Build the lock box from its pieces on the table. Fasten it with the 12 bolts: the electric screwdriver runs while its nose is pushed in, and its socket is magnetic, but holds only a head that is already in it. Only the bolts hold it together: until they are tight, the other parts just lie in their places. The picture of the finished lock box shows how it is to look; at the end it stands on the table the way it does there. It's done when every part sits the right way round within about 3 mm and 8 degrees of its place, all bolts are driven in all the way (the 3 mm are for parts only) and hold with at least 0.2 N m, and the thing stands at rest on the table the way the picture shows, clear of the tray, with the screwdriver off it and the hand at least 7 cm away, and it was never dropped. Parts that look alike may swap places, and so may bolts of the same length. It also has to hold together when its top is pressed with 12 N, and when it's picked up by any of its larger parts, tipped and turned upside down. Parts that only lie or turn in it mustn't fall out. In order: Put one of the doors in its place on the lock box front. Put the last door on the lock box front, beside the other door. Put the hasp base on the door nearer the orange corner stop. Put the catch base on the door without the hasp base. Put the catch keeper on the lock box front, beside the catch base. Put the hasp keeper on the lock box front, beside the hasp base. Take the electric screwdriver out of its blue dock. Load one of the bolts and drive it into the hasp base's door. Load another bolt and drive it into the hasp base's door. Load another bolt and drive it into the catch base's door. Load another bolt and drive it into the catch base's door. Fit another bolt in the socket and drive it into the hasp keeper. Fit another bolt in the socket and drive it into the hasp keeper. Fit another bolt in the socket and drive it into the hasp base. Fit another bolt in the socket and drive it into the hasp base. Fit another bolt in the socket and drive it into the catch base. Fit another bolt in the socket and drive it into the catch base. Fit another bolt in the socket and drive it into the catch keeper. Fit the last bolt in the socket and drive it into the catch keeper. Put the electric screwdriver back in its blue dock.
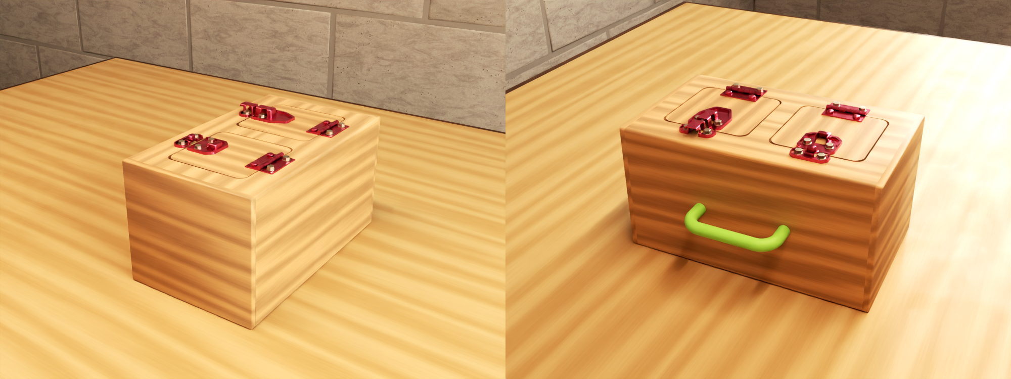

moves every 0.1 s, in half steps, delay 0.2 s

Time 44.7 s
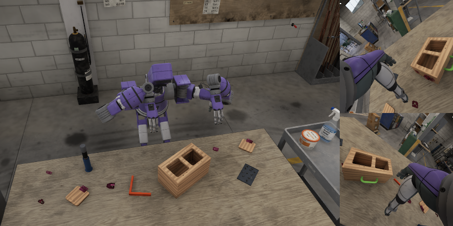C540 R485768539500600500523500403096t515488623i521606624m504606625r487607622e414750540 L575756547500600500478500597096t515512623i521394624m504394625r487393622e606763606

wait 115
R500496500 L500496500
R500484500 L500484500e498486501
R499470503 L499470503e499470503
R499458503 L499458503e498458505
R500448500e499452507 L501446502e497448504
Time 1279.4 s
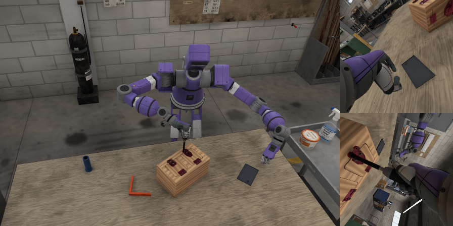C540 R534772508522532408597507525000t565596578i521530572m506527561r489524556e437743581 L659815509500600500564500577008t517469606i518437608m506457574r490460566e661772597

Re498540505
hold
hold
hold
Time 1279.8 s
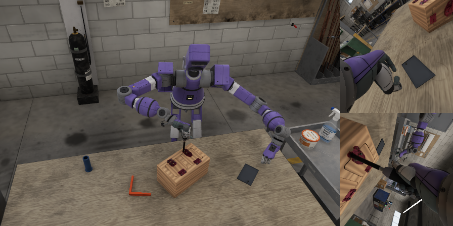C540 R534772508522533408597507525000t565596578i521530572m506527561r489524556e437748582 L659815509500600500564500577008t517469606i518437608m506457574r490460566e661772597

hold
hold
hold
hold
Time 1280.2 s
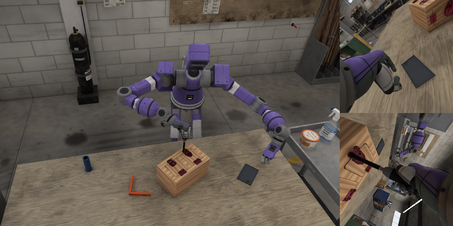C540 R534772508522532408597507525000t565596578i521530572m506527561r489524556e437748582 L659815509500600500564500577008t517469606i518437608m506457574r490460566e661772597

hold
hold
hold
hold
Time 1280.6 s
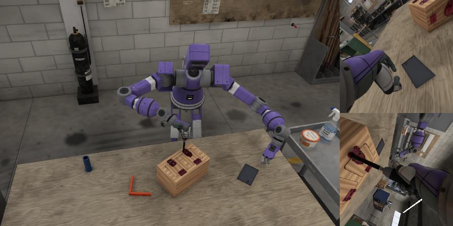C540 R534772508522532408597507525000t565596578i521530572m506527561r489524556e437748582 L659815509500600500564500577008t517469606i518437608m506457574r490460566e661772597

hold
R500504500
R500506500
R500508500
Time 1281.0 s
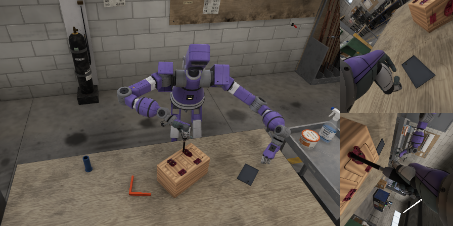C540 R534772508522532408597507525000t565596578i521530572m506527561r489524556e437748582 L659815509500600500564500577008t517469606i518437608m506457574r490460566e661772597

hold
R499508498497500499500
hold
hold
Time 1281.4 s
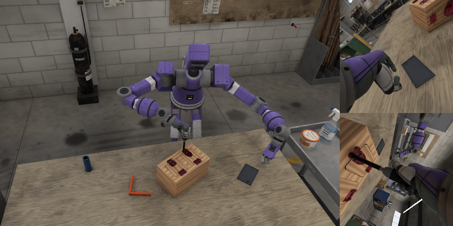C540 R535772508522532408597507525000t565596578i521530572m506527561r489524556e437749582 L659815509501600500564500577008t517469606i518437608m506457574r490460566e661772597

R499506498
hold
R499508498
hold
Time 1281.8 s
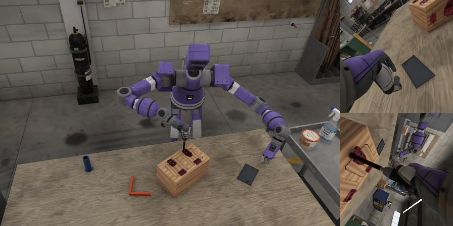C540 R534773508522532408597507525000t565596578i521530572m506527561r489524556e437749582 L659815509500600500564500577008t517469606i518437608m506457574r490460566e661772597

hold
hold
hold
hold
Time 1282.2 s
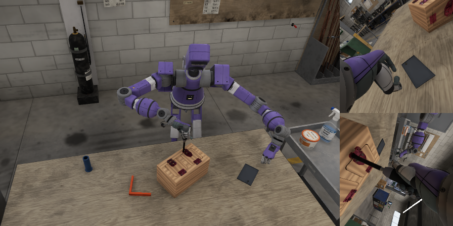C540 R534773508522532408597507525000t565596578i521530572m506527561r489524556e437749582 L659815509500600500564500577008t517469606i518437608m506457574r490460566e661772597

R499506498
R499508498
hold
hold
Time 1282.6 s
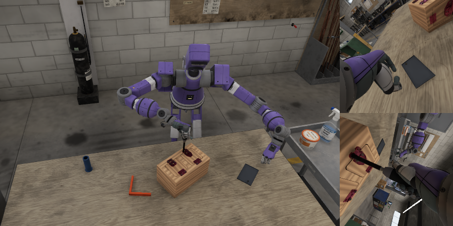C540 R535773508522532408596507525000t565596578i521530572m506527561r489524556e437749582 L659815509500600500564500577008t517469606i518437608m506457574r490460566e661772597

hold
hold
R499508498
hold
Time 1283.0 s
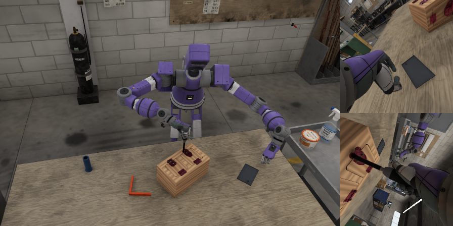C540 R535773508522532408596507525000t565596578i521530572m506527561r489524556e437749582 L659815509500600500564500577008t517469606i518437608m506457574r490460566e661772597

hold
hold
hold
R499508498
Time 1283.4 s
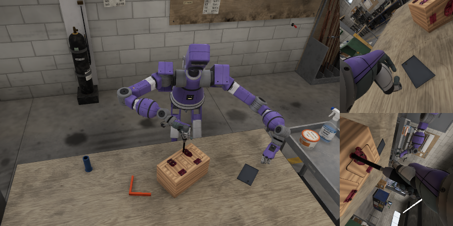C540 R535773508522532408596507525000t565596578i521530572m506527561r489524556e437749582 L659815509500600500564500577008t517469606i518437608m506457574r490460566e661772597

hold
hold
hold
R498508496497502499500
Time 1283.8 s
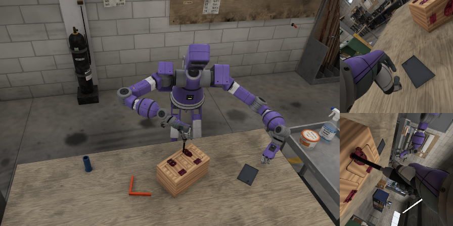C540 R535774508522532408596507526000t565596578i521530572m506527561r489524557e437749582 L659815509500600500564500577008t517469606i518437608m506457574r490460566e661772597

hold
hold
hold
hold
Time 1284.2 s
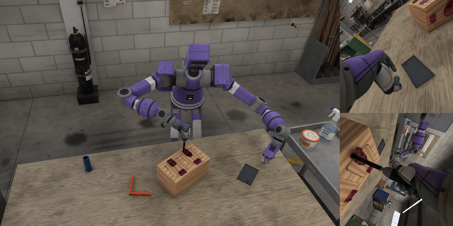C540 R535774508522532408597507525000t565596578i521530572m506527561r489524556e437750582 L659815509500600500564500577008t517469606i518437608m506457574r490460566e661772597

hold
Re502556508
hold
hold
